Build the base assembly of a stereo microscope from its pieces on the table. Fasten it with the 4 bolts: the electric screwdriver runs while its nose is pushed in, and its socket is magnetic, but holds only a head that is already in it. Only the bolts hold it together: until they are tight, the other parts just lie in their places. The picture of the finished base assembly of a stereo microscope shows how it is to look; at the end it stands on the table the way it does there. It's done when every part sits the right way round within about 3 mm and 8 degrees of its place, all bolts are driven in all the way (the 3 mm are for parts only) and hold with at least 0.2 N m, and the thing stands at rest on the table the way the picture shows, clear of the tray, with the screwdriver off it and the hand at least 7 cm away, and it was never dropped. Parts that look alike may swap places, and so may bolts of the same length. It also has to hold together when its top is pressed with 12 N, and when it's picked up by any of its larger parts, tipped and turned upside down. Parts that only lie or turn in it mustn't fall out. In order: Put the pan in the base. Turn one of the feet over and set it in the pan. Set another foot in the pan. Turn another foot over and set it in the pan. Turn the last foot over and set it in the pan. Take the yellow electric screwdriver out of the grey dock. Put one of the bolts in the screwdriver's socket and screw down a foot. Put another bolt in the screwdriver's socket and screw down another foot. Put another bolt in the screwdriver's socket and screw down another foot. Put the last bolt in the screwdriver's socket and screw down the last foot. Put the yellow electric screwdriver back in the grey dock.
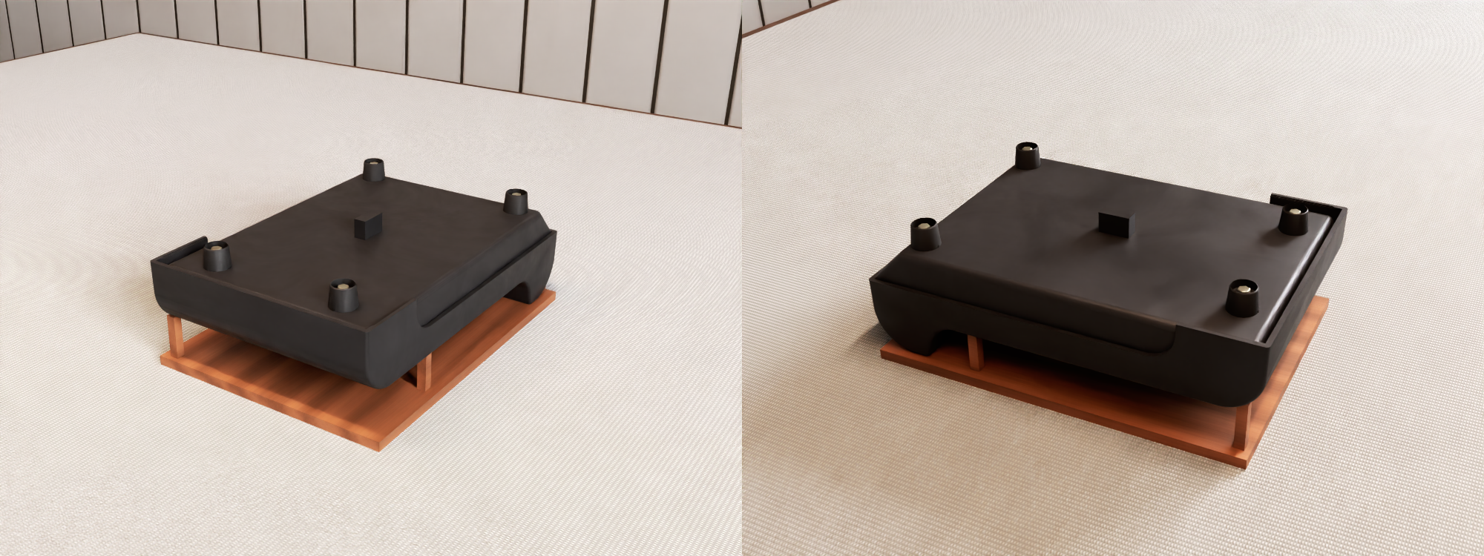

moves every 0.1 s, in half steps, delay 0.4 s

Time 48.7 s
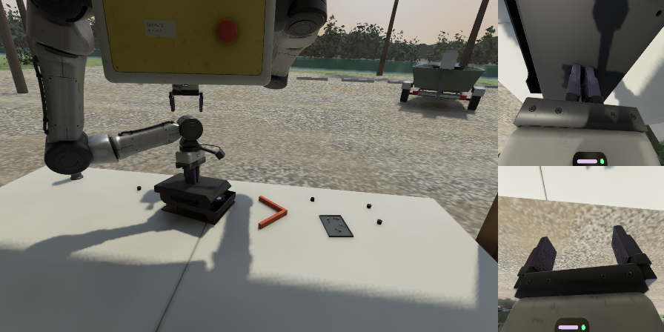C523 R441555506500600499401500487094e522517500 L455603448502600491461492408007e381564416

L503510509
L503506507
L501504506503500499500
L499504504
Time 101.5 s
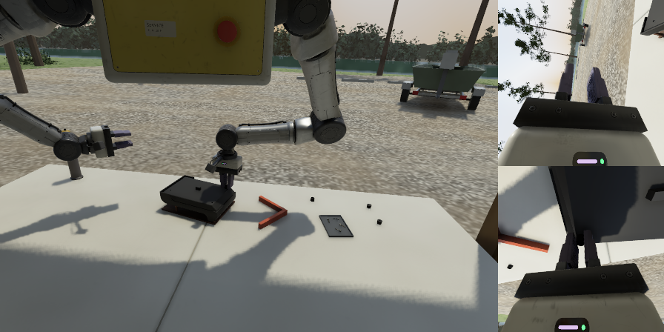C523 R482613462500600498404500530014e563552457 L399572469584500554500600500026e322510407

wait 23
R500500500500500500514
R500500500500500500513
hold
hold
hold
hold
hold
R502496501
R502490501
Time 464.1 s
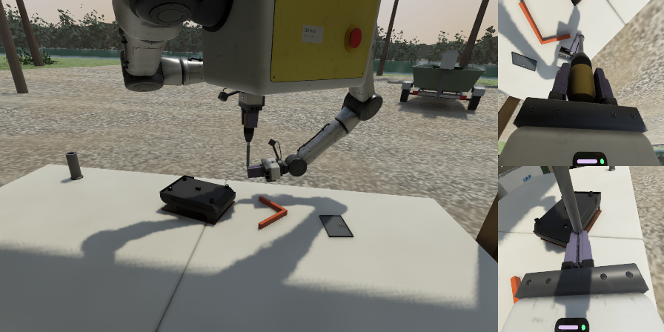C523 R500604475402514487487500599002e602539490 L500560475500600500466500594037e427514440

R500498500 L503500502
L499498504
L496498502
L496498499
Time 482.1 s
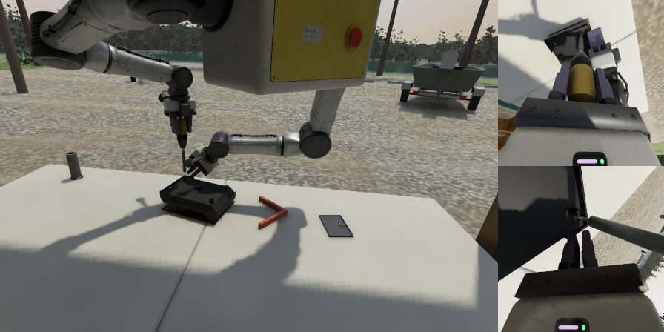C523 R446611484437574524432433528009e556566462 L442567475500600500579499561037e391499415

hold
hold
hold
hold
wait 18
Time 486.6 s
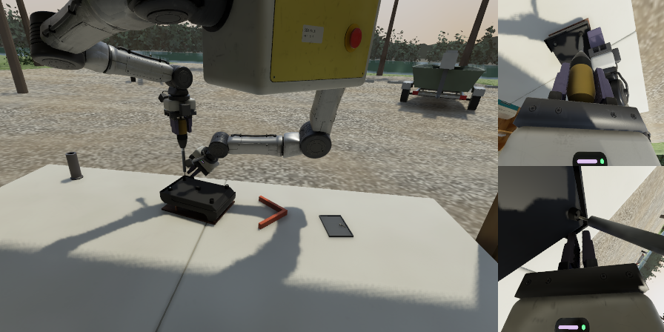C523 R446611484437574524432433528009e556566462 L442567475500600500579499561037e391499415

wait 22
L500502500
L498504499
L498508499
L498508499
L498508499
L498506499
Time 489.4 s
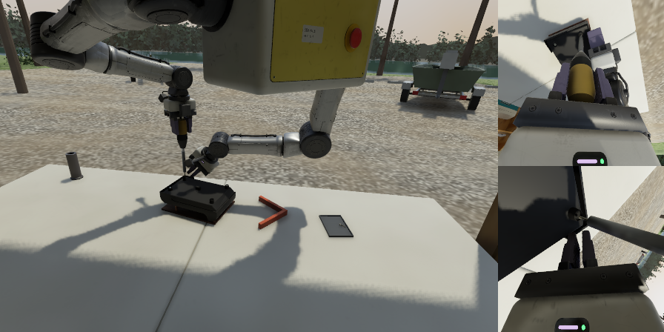C523 R446611484437574524432433528008e556566462 L442568475500600500579499561037e391499415

hold
hold
hold
hold
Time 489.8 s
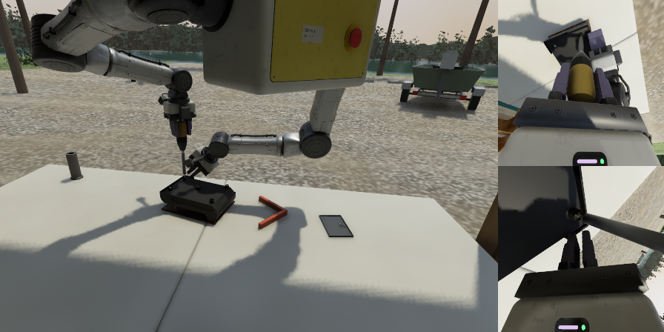C523 R446611484437574524432433528009e556566462 L441570475500600500579499561037e391500415

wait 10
L501500498
L499502497
L498504499
L498506499
L500506500
L500504500
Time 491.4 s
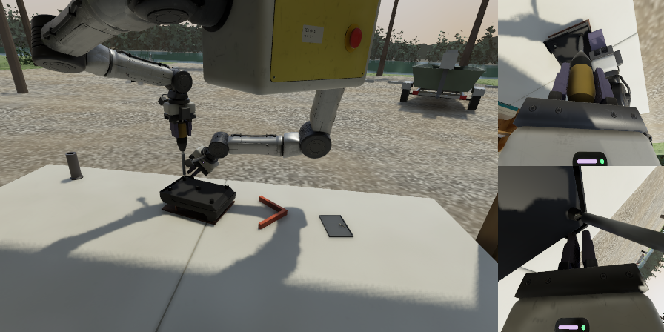C523 R446611484437574524432433528008e556566462 L441571475500600500579499561037e391501415

hold
hold
hold
hold
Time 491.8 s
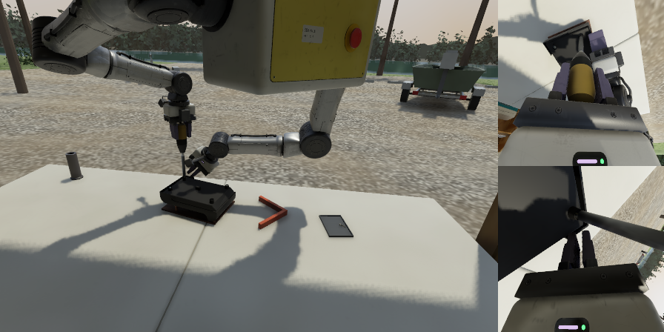C523 R446611484437574524432433528008e556566462 L441572475500600500579499561037e391502415

hold
hold
hold
hold
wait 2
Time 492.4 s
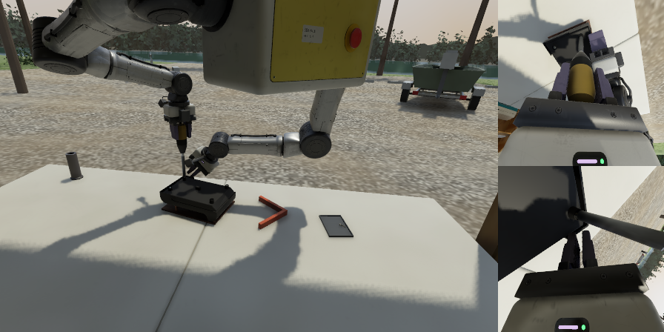C523 R446611484437574524432433528008e556566462 L441572475500600500579499561037e391502415

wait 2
L501508498
L499516497
L499520497
L498518496
L497514493
L498510492
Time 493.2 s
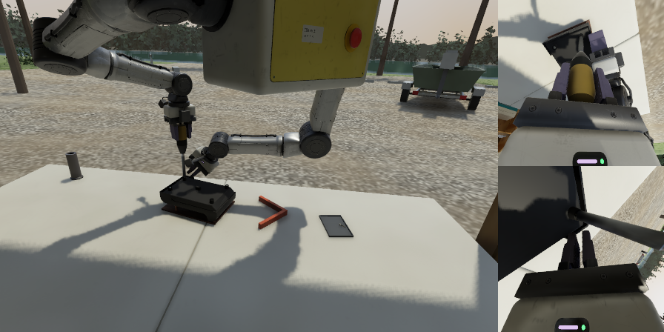C523 R446611484437574524432433528009e556566462 L441573475500600500579499561037e391502415

L501510491
L503508492
L503510495
L505510496
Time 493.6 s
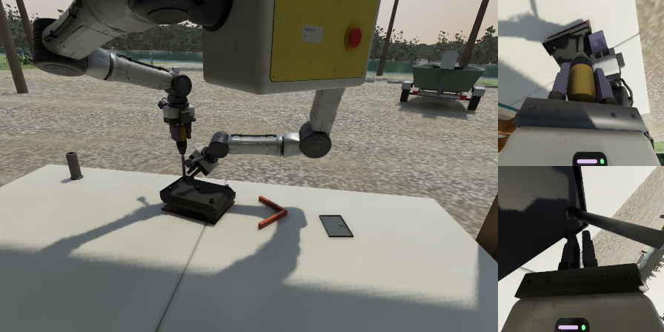C523 R446611484437574524432433528009e556566462 L441573475501600501579499561037e391503414

L504510498
L503510499
L500510500
L498510499
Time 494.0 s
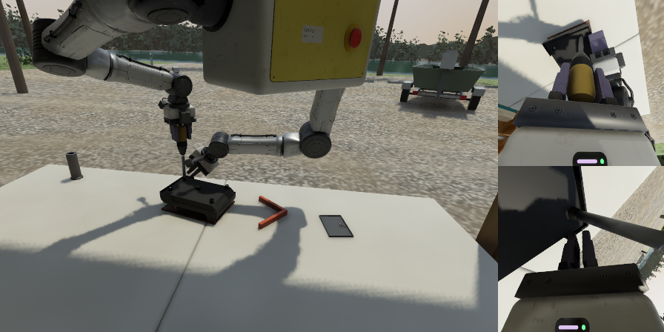C523 R446611484437574524431433528009e556566462 L441574475500600501579499561037e391503414

hold
L500510493
hold
hold
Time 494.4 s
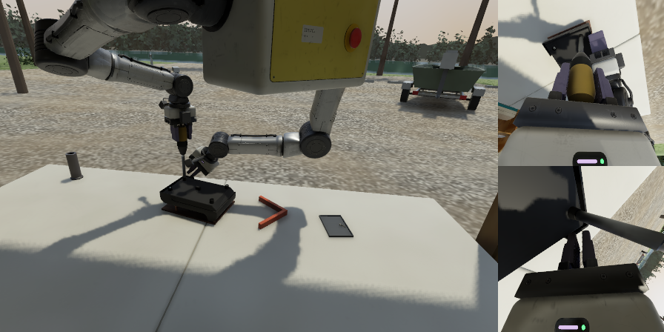C523 R446611484437574524431433528009e556566462 L441574475500600500579500561037e392503415

hold
hold
Le505546482
Re498498506
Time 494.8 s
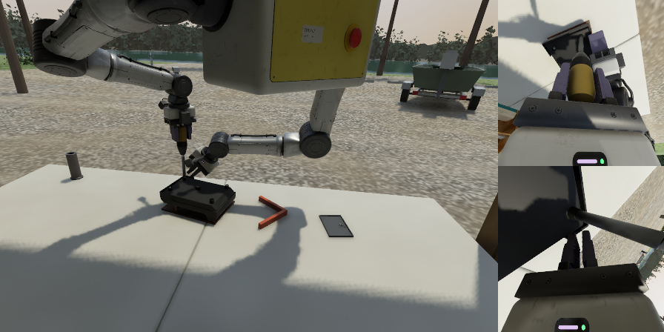C523 R446611484437574524431433528009e556566462 L441574475500600501579499561037e391503414

L501512496
L499512497
L501514496
hold
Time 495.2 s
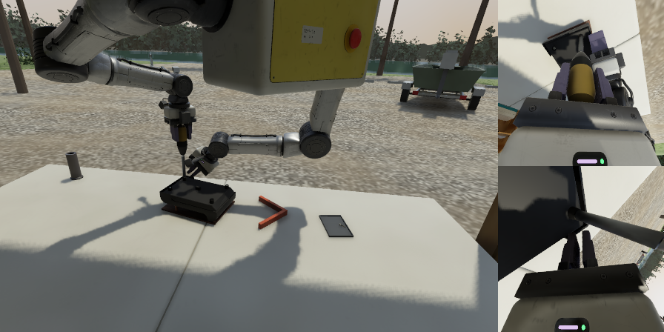C523 R446611484437574524432433528008e556566462 L441574475500600501579499561037e392506413

L500514493
hold
L501516496
hold
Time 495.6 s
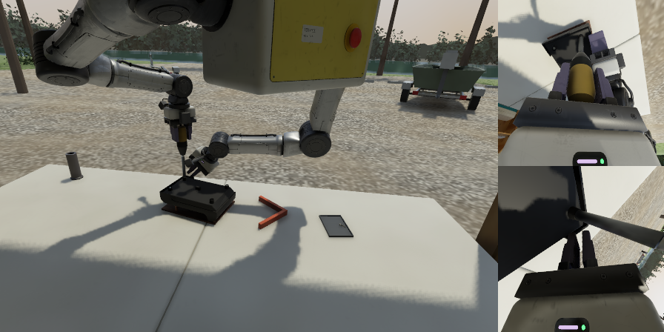C523 R446611484437574524431433528009e556566463 L441574475500600501579499561037e392508412

hold
L500514493
hold
hold
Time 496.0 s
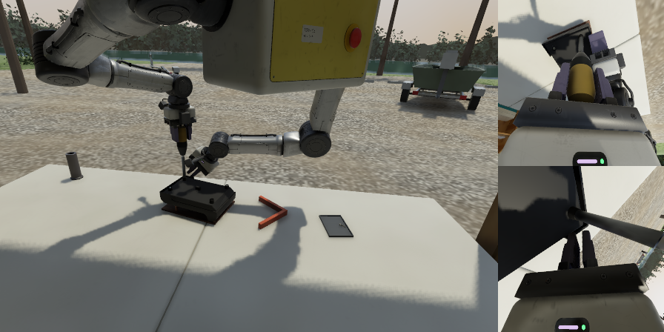C523 R446611484437574524431433528009e556566463 L441574475500600501579499561037e392508412

L501516496
hold
hold
hold
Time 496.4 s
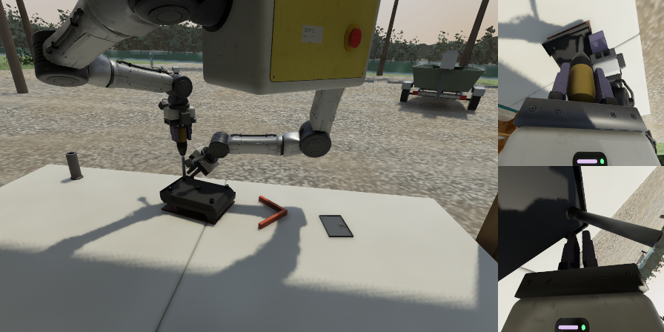C523 R446611484437574524431433528009e556566463 L441574475500600501579499561037e392508412

hold
hold
L502516494
hold
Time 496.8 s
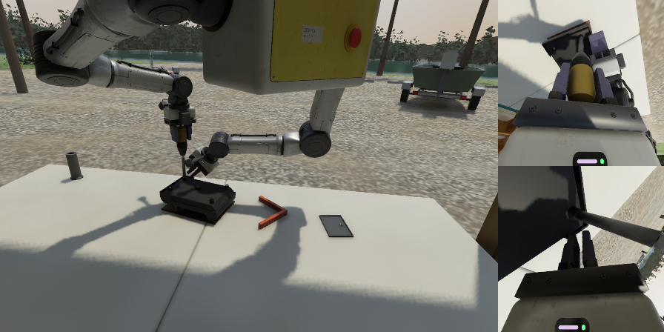C523 R446611484437574524431433528009e556566463 L441574475500600501579499561037e392508412

hold
hold
hold
L501516496
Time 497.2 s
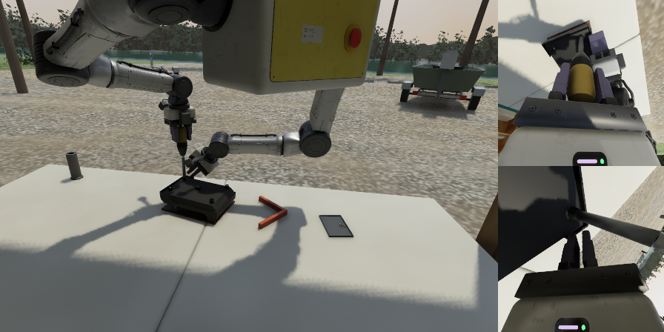C523 R446611484437574524431433528009e556566463 L441575475500600501579499561037e392508412

hold
hold
L500516493
hold
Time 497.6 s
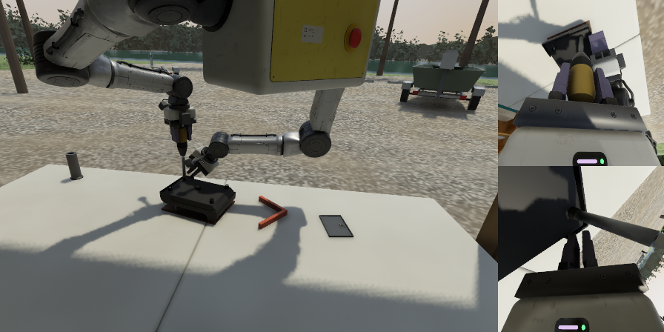C523 R446611484437574524431433528009e556566463 L441575475500600501579499561037e392508412

hold
hold
hold
hold
